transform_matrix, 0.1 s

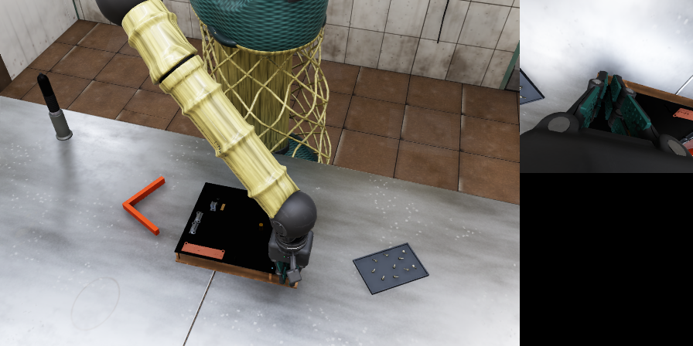R 826 -298 827, -9 5 -99, -60 -80 1, 9. Base. Camera 1346 -575 1762, -64 26 -73, 38 93 0
matrix: 0.799 -0.596 -0.086 0.826 -0.594 -0.803 0.052 -0.298 -0.100 0.010 -0.995 0.827; gripper: 0.009
base: 0.000 0.000 0.000

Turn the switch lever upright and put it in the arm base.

matrix: 0.799 -0.595 -0.089 0.826 -0.593 -0.803 0.052 -0.297 -0.102 0.011 -0.995 0.826; gripper: 0.000
